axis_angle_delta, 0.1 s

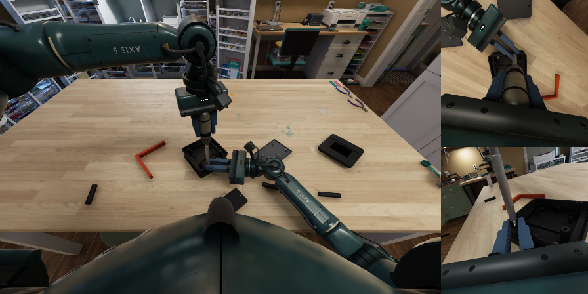R 424 36 829, 17 98 -12, 98 -18 0, 14. L 428 43 985, 0 0 -100, -34 94 0, 33. Base. Head 0 48. Camera 108 0 1272, 67 0 -74, 0 -100 0

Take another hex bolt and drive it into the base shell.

right position: 0.0 -0.5 0.2
left position: 0.5 0.1 1.3; rotation: 0.08 -0.97 0.22 0.1; gripper: 0.0
base: 0.0 0.0 0.0
head: 0.1 0.0
